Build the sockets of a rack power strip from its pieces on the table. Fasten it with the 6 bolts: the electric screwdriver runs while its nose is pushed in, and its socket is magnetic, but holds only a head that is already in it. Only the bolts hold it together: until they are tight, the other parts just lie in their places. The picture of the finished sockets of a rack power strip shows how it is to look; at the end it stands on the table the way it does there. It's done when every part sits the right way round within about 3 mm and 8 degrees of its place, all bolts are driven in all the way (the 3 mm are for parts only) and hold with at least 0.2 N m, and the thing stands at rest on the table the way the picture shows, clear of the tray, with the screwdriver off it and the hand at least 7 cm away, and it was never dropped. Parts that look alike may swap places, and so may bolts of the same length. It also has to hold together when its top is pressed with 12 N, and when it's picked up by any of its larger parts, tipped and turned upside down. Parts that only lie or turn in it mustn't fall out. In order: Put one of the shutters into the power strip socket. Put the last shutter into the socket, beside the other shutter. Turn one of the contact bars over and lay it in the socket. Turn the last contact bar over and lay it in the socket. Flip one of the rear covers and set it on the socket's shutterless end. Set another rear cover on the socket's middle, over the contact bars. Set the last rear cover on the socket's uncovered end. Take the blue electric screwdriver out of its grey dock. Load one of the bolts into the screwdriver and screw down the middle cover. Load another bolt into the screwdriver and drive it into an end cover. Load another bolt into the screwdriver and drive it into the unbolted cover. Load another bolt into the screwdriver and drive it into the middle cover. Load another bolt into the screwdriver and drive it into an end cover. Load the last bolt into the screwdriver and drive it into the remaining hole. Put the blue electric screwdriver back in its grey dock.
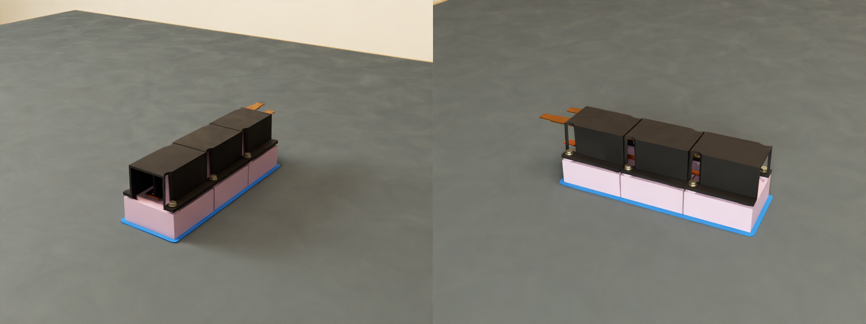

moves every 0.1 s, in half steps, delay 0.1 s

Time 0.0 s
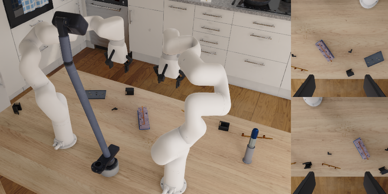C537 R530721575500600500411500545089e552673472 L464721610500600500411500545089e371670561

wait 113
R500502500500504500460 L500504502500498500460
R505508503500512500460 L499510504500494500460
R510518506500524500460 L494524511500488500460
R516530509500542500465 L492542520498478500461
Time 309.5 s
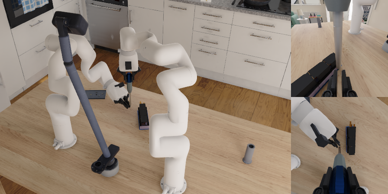C537 R478733606500600499600500504029e527672512 L473781611563537432427500432008e400676593

R498486502 L480486521
R500490500 L490492510
L497496507
R500498500
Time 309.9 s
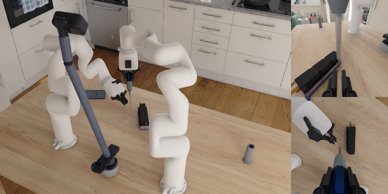C537 R478731606500600499600500504029e527673512 L469779615563537432427500431008e399676593

hold
hold
hold
hold
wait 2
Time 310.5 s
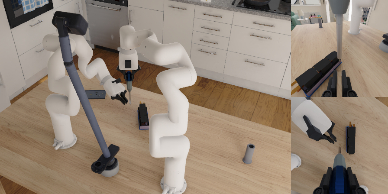C537 R478731606500600499600500504029e527673512 L469779615563537432427499432008e399676593

hold
hold
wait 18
R506502499500506500500 L495502505501500504500
R516506499500514500500 L486504511504498507500
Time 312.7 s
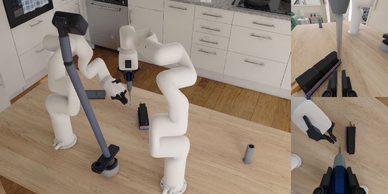C537 R478731606500600499600500504029e527673512 L469779615563537432427499432008e399676593

R536514498500528500500 L473510524506498517500
R556522496500546500500 L455516537508496529500
R574532494500562500500 L437520551512494538500
R587538495502572500500 L422520562516490546500
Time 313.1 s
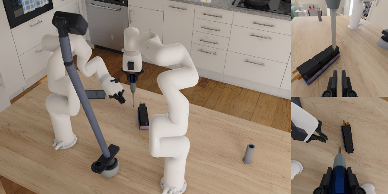C537 R486735605500600499598500478029e529671507 L462781620558550436429492430008e397674591

R583542496502570502500 L419522569519488549500
R569546495500558500500 L426520572521488549500
R546548494500538500500 L429524569521486547500
R521548495500518500500 L427526569522484546500
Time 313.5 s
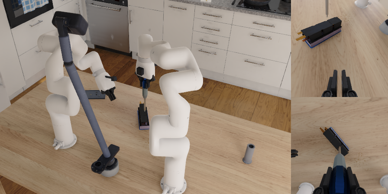C537 R502745605499600500577500437029e531670502 L446786635542574448441479422008e395673587

R505538497 L427526567524484546500
R502528500 L426524572526482545500
R502514500 L426524572526480543500
R500506500500500500500 L426526572527480541500
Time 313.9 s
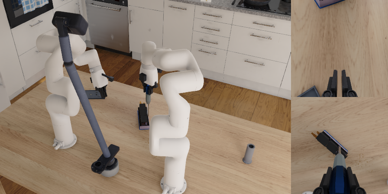C537 R504753604499600500575501433029e531670503 L430791649521592466459477412008e395672587

L422524572529480541500
R500496500 L420520573531480540500
L425518570532480536500
L435518559531482530500
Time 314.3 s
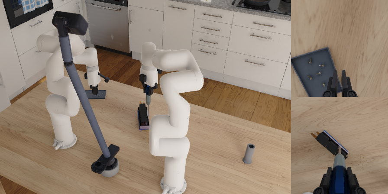C537 R504753604499600500575500433029e531670502 L414796665497599487479487403008e396673589

L454514543523488522500
L468510530516492515500
L481504516510496508500e511502502
L493502506505498505500
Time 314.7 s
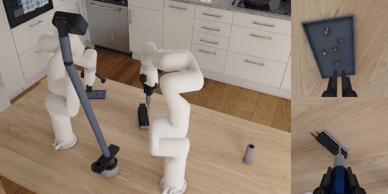C537 R504753604499600500575500433029e531670502 L404798673484599500488498401008e397674591

hold
hold
hold
hold
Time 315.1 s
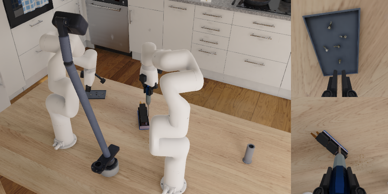C537 R504753604499600500575500433029e531670502 L404798673483598502489500401008e398674591

hold
hold
hold
hold
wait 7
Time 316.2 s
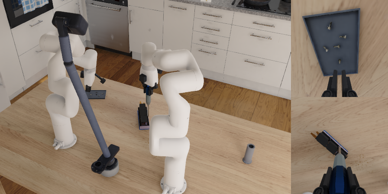C537 R504753604499600500575500433029e531670502 L404798673483598502489500401008e398674590

hold
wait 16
R496500501 L498506500
R491504504 L498514500
R490504502 L498526500
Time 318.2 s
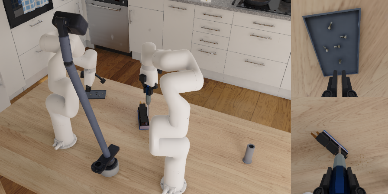C537 R503754604499600500575501433029e531670503 L404799673483598502489500401008e398675591

R494502501 L498532500
L498528500
R500498500 L498520498
L500512498
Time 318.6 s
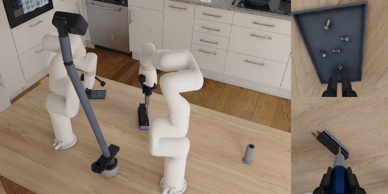C537 R502754604499600500575500433029e531670504 L404805673483598502489500401008e400676595

hold
L500504500
L500504500500502500495
hold
L500504498500500500500
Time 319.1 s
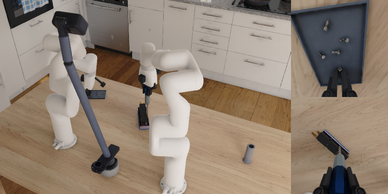C537 R503754604499600500575500433029e531670503 L404805673483599502488500401008e400677595

hold
L500498498
hold
L500504500
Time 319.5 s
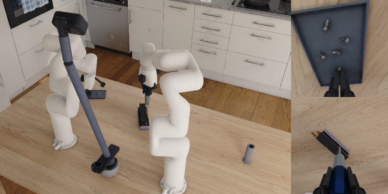C537 R503754604499600500575500433029e531670503 L403805673483599502488500401002e400676595

hold
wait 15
L500502500
L498496500
L498488500
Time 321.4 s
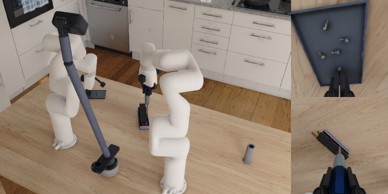C537 R503754604499600500575500433029e531670503 L403805673483599502488500401002e400676595

L498474502
L500466500
R502498500 L502470502
L502482500
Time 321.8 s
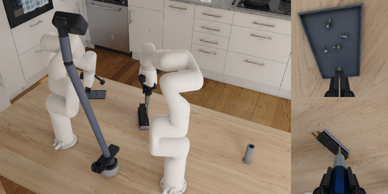C537 R503754604499600500575500433029e531670503 L403800673483599502488500401002e398675591

hold
hold
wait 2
L500498500
hold
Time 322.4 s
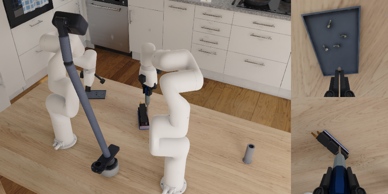C537 R503754604499600500575500433029e531670503 L403799673483599502488500401002e398674591

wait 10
R500500500
R500504500
R500506500
R500504500
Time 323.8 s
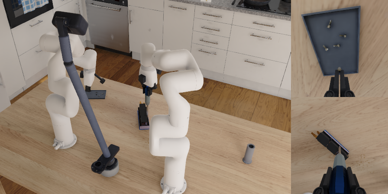C537 R503755604499600500575500433029e531670504 L404799673483599502488500401002e398674591

R500500500
R498502498
hold
R498504500
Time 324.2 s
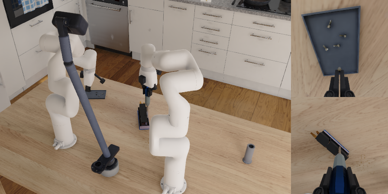C537 R503756604499600500575501433029e531670504 L404798673483599502488500401002e398674591

hold
hold
R500500500
hold
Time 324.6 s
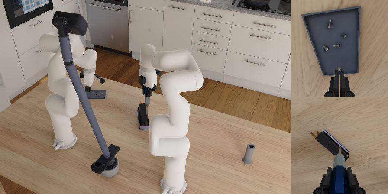C537 R503756604499600500575500433029e531670504 L404798673483599502488500401002e398674591

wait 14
R502498500
R504498499
hold
R504498501
R502498502
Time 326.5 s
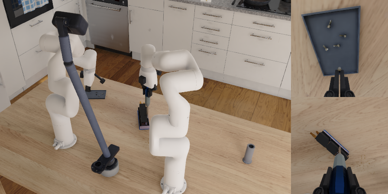C537 R503756604499600500575501433029e531670504 L404799673483599502488500401002e398674591

R501498504
R499500504
R497498503
hold
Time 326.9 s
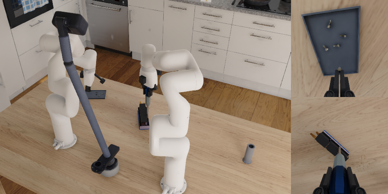C537 R503756605499600500575500433029e531670504 L404798673483599502488500401002e398674591

hold
R500498498
hold
R500498498
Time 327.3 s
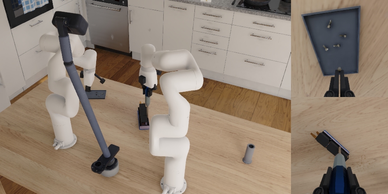C537 R503756605499600500575500433029e531670504 L404798673483599502488500401002e398674591

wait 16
R500500500
hold
hold
hold
hold
hold
hold
hold
hold
hold
hold
hold
hold
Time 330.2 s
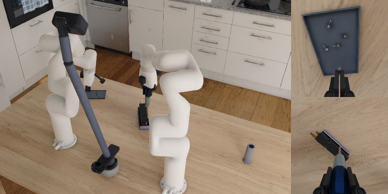C537 R503756604499600500575500433029e531670504 L404798673483599502488500401002e398674591

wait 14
L502500500
L511500494499500496500
L523498485498502490500
L543496472494502483500
L561492462492504475500
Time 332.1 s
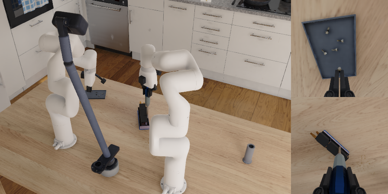C537 R503756604499600500575500433029e531670504 L408798670489599500488499401002e397673589

L579490450491504467500
L584486445490504463500
L590488441487504460500
L590488441487504460500
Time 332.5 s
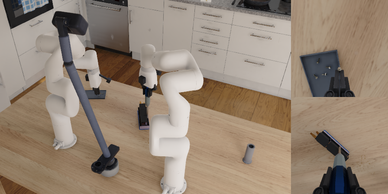C537 R503756604499600500575500433029e531670504 L425796659513599493484495401002e395671583

L587488438489504459500
L586488436491504459500
L585486438491504461500
L589486438491504461500
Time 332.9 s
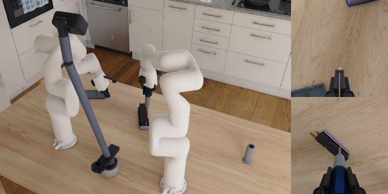C537 R503756604499600500575500433029e531670504 L443793647540590486479494402002e394670579

L591486439491504461500
L594488443491504459500
L594486443491504459500
L591488441491504459500
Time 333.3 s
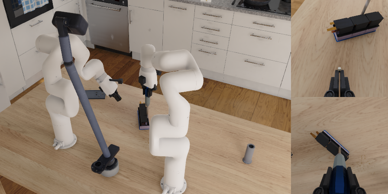C537 R503756604499600500575500433029e531670504 L463790634563575479475494403002e396670579

L588486442493502461500
L589486438493502459500
L581486441493502461500
L579490440491502461500
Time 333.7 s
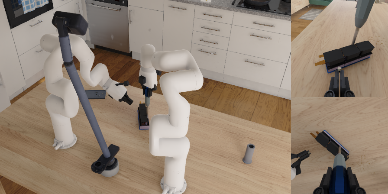C537 R503756604499600500575500433029e531670504 L481787622581553475472497404002e399672582

L573496449495500468500
L562508464497500476500
L544520478497500486500
L522526489499500494500
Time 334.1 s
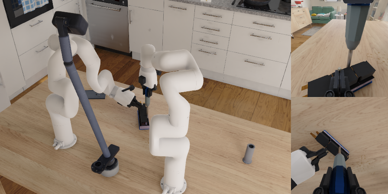C537 R503756604499600500575500433029e531670504 L494788614588538473471499404002e405675588

L507520494
L499512496
L500506498
L498506498
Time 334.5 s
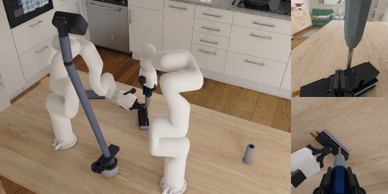C537 R503756604499600500575500433029e531670504 L495791613589537473471500404002e407676591

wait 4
L498506498
R500500500
R500504500
R500508500
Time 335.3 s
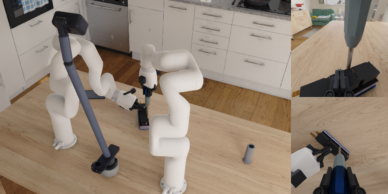C537 R503756604499600500575500433029e531670504 L495791613589537473471500404002e407676591

R500510500
R500512498
hold
R499510496
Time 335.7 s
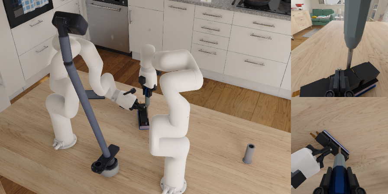C537 R503757605500600500575500433029e531670504 L495791613589537473471500404002e407676591

hold
R501510496
R501510496
hold
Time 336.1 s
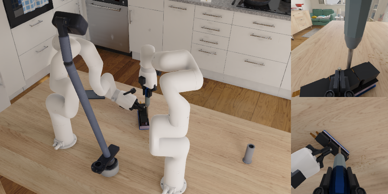C537 R503757604500600500575501433029e531670504 L495791613589537473471500404002e407676591

hold
hold
hold
hold
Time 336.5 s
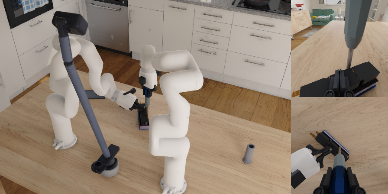C537 R503757604499600501575501433029e531670504 L495791613589537473471500404002e407676591

hold
R499510496
R499512496
hold
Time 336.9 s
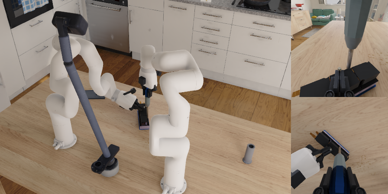C537 R503757604500600501575501433029e531670504 L495791613589537473471500404002e407676591

hold
hold
hold
hold
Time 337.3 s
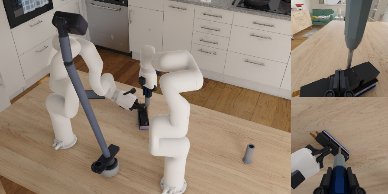C537 R503757604500600501575501433029e531670504 L495791613589537473471500404002e407676591

R502512498
hold
hold
hold
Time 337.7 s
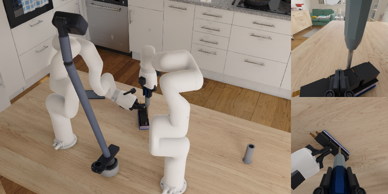C537 R503758604499600501575501433029e531670504 L495791613589537473471500404002e407676591

hold
hold
hold
R499512496
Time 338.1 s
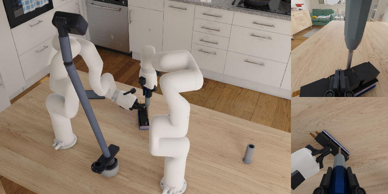C537 R503758604499600501575501433029e531670504 L495791613589537473471500404002e407676591

hold
hold
hold
hold
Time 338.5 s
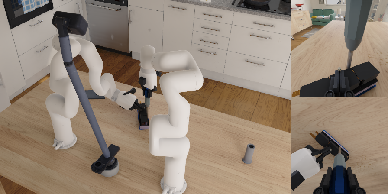C537 R503758604500600501575501433029e531670504 L495791613589537473471500404002e407676591

hold
R502512498
hold
hold
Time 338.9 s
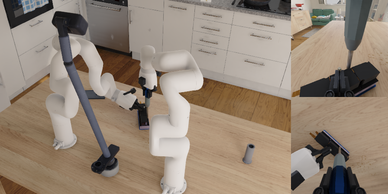C537 R503758604499600501575501433029e531670504 L495791613589537473471500404002e407676591

hold
hold
hold
hold
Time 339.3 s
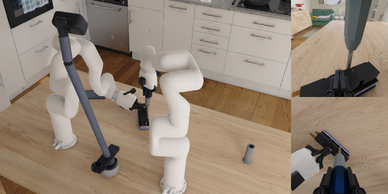C537 R503758604499600500575501433029e531670504 L495791613589537473471500404002e407676591

hold
R499512496
hold
hold
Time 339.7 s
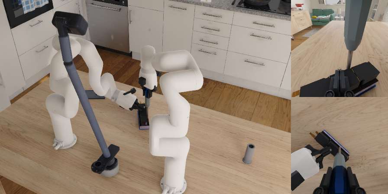C537 R503758604499600501575501434029e531670504 L495791613589537473471500404002e407676591

hold
hold
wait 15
R501508496
R501504496
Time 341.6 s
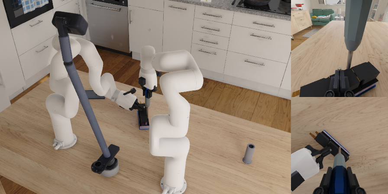C537 R503758604500600501575501433029e531670504 L495791613589537473471500404002e407676591

R502498498
R502492498
R502480500
R500462502
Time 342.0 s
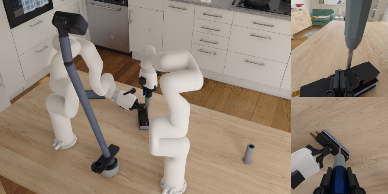C537 R503757604499600501575501433029e531670503 L495791613589537473471500404002e407676591

R503442505
R505432503 L498504498
R501418506 L498496498
R494416510500502500500 L496490501
